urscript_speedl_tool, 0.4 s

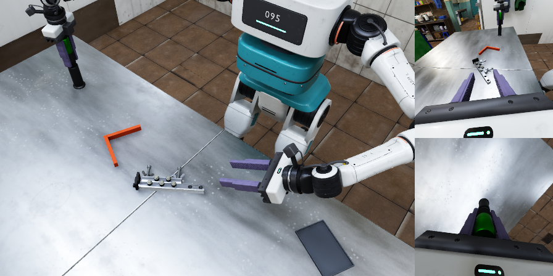R -506 838 1093, 0 100 0, 27 0 96, 36. L 67 790 548, -79 46 40, 45 0 89, 56. Base. Camera 1723, 1 76 65, 100 -1 0

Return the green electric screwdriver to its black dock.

speedl(in_tool([0.000, 0.000, 0.002, 0.01, -0.01, 0.00]), a=5) # right
rq_move(143) # right
speedl(in_tool([0.000, 0.000, 0.000, 0.00, 0.00, 0.00]), a=5) # left
rq_move(143) # left
set_base([0.000, 0.000, 0.000])
